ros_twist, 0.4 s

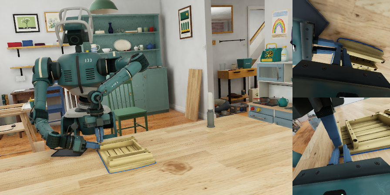R 468 96 29, -21 92 -32, 97 23 0, 13. L 460 107 58, 0 0 -100, -30 95 0, 6. Base. Camera 1702 215 447, -98 11 -16, 12 99 -8

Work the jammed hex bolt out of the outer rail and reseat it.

right_twist: {linear: {x: 0.000, y: 0.000, z: 0.000}, angular: {x: 0.00, y: 0.00, z: 0.00}}
right_gripper: {position: 0.000}
left_twist: {linear: {x: 0.002, y: 0.001, z: 0.003}, angular: {x: 0.00, y: 0.00, z: 0.00}}
left_gripper: {position: 0.000}
cmd_vel: {linear: {x: 0.000, y: 0.000}, angular: {z: 0.000}}
